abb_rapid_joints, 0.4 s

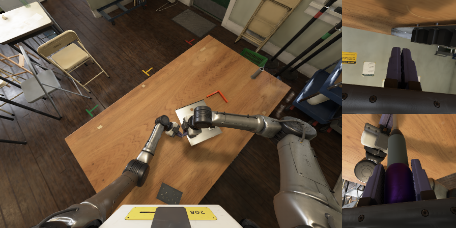R joints 57 39 -84 124 66 -76 160, 359 -81 280, -7 27 -96, -98 -21 1, 36. L joints 13 -9 -17 62 50 -92 73, 370 -66 70, -42 -72 -55, 86 -51 0, 2. Torso joints 521. Base. Head 0 69. Camera 216 0 884, 36 0 -93, 0 -100 0
T_ROB_R: MoveAbsJ [57.4,39.3,-84.2,123.8,66.3,-76.0,160.0], vmax, fine, tool0;
T_ROB_R: g_MoveTo 36.4;
T_ROB_L: MoveAbsJ [12.9,-9.2,-16.9,62.2,50.2,-91.7,73.3], vmax, fine, tool0;
T_ROB_L: g_MoveTo 1.7;
Set_torso [521.2];
Set_base [0.0,0.0,0.0];
Set_head [0.1,68.8];

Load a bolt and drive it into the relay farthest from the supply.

T_ROB_R: MoveAbsJ [56.9,38.9,-84.4,122.8,65.7,-75.5,159.5], vmax, fine, tool0;
T_ROB_R: g_MoveTo 1.4;
T_ROB_L: MoveAbsJ [12.8,-9.2,-16.9,62.5,50.3,-91.9,73.5], vmax, fine, tool0;
T_ROB_L: g_MoveTo 0.0;
